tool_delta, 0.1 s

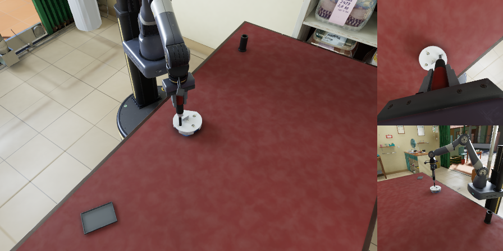R -35 785 739, 1 100 1, -92 1 -39, 31. Base. Camera 966, 0 78 62, 100 0 0

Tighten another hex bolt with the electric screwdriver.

R499500501499500495469 B500500500
